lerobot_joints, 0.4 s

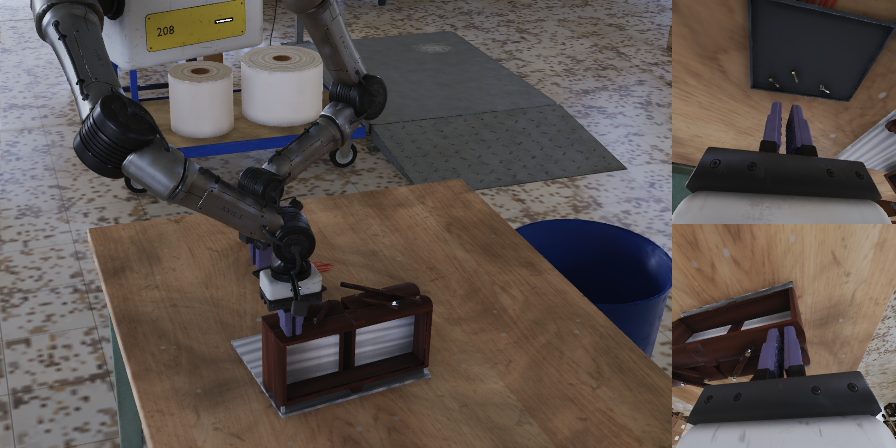R joints 70 15 -115 75 77 -56 -98, 511 -68 183, 0 0 -100, -25 -97 0, 6. L joints -1 34 -77 108 6 -74 -13, 110 123 62, 0 0 -100, 100 -2 0, 10. Torso joints 584. Base. Camera 1778 -906 1174, -71 52 -46, 58 81 2
{"right_j1.pos": 69.8, "right_j2.pos": 15.2, "right_j3.pos": -115.1, "right_j4.pos": 74.5, "right_j5.pos": 76.6, "right_j6.pos": -56.5, "right_j7.pos": -97.6, "right_grip.pos": 6, "left_j1.pos": -0.8, "left_j2.pos": 34.1, "left_j3.pos": -77.5, "left_j4.pos": 107.6, "left_j5.pos": 6.3, "left_j6.pos": -74.0, "left_j7.pos": -13.1, "left_grip.pos": 11, "t1.pos": 583.6, "forward.pos": 0.0, "left.pos": 0.0, "turn_left.pos": 0.0}

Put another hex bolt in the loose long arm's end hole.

{"right_j1.pos": 69.4, "right_j2.pos": 15.6, "right_j3.pos": -114.8, "right_j4.pos": 74.7, "right_j5.pos": 76.1, "right_j6.pos": -56.4, "right_j7.pos": -83.6, "right_grip.pos": 0, "left_j1.pos": -0.8, "left_j2.pos": 34.1, "left_j3.pos": -77.5, "left_j4.pos": 107.6, "left_j5.pos": 6.3, "left_j6.pos": -74.0, "left_j7.pos": -13.1, "left_grip.pos": 11, "t1.pos": 583.7, "forward.pos": 0.1, "left.pos": 0.2, "turn_left.pos": 0.0}
